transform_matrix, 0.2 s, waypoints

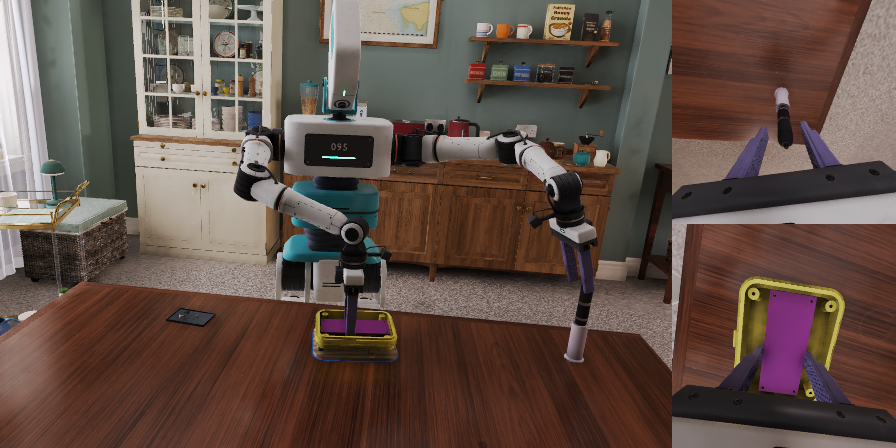R 462 34 58, 0 0 -100, 100 0 0, 72. L 517 601 218, -4 33 -94, -99 -11 1, 58. Base. Camera 1744 -78 718, -96 5 -29, 4 100 4
right matrix: 0.003 1.000 -0.001 0.462 1.000 -0.003 0.000 0.034 0.000 -0.001 -1.000 0.058; gripper: 0.072
left matrix: 0.100 -0.994 -0.042 0.517 -0.937 -0.109 0.332 0.601 -0.335 0.006 -0.942 0.218; gripper: 0.058
base: 0.000 0.000 0.000

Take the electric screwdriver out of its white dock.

right matrix: 0.002 1.000 0.000 0.462 1.000 -0.002 0.001 0.034 0.001 0.000 -1.000 0.053; gripper: 0.065
left matrix: 0.099 -0.994 -0.040 0.515 -0.937 -0.107 0.333 0.613 -0.335 0.004 -0.942 0.186
